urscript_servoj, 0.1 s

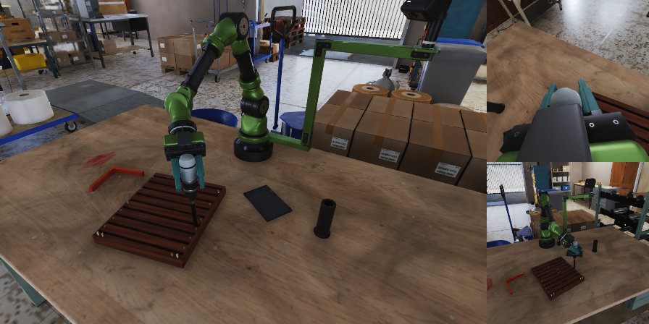R joints 7 19 6 108 64 42 -116, 517 111 212, 58 58 -58, 71 -71 0, 41. Camera 871 459 586, -72 -42 -54, -51 86 1
servoj([0.1211, 0.3301, 0.0987, 1.8776, 1.1181, 0.7370, -2.0167])
rq_move(143)

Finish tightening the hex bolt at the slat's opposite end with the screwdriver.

servoj([0.1258, 0.3418, 0.1029, 1.8826, 1.1352, 0.7310, -2.0391])
rq_move(169)
